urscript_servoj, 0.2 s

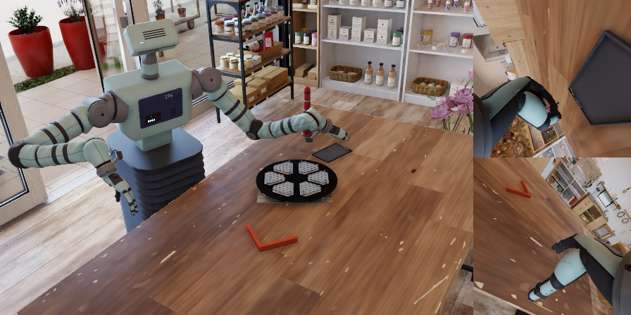R joints 19 81 -3 130 86 -81 62, 454 -319 149, 1 0 -100, 98 17 1, 81, tips 13 -11 103, 18 87 105, 3 89 105. L joints 29 30 28 88 4 -97 10, 464 640 67, -42 66 -62, -88 -47 10, 0, tips 15 -34 90, 16 -45 91, 6 -37 57. Torso joints 184. Base. Camera 1752 -718 1007, -74 47 -48, 57 82 -7
servoj([0.3317, 1.4153, -0.0551, 2.2675, 1.4980, -1.4132, 1.0780]) # right
rq_move(0) # right
set_thumb([0.013, -0.011, 0.103]) # right
set_index([0.018, 0.087, 0.105]) # right
set_middle([0.003, 0.089, 0.105]) # right
servoj([0.5044, 0.5241, 0.4853, 1.5324, 0.0713, -1.6911, 0.1725]) # left
rq_move(255) # left
set_thumb([0.015, -0.034, 0.090]) # left
set_index([0.016, -0.045, 0.091]) # left
set_middle([0.006, -0.037, 0.057]) # left
set_torso([0.184])
set_base([0.000, 0.000, 0.0000])

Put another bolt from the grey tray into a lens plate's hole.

set_index([0.018, 0.089, 0.104]) # right
servoj([0.4690, 0.5412, 0.4655, 1.5639, 0.1018, -1.6598, 0.1163]) # left
set_thumb([0.016, -0.036, 0.089]) # left
set_index([0.016, -0.044, 0.090]) # left
set_middle([0.006, -0.037, 0.056]) # left
